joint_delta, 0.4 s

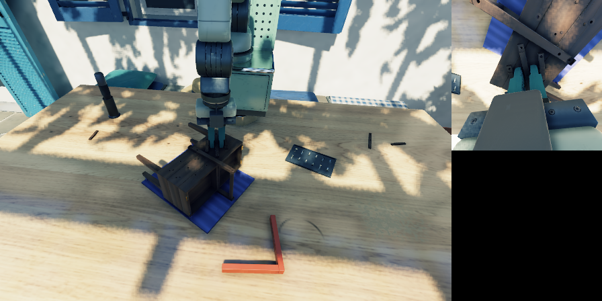R joints 0 36 2 129 -4 15 -7, 363 -23 129, 0 0 -100, 20 -98 0, 15. Camera 816 61 502, -74 -9 -66, -14 99 1

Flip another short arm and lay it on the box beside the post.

R500495500501500504500500
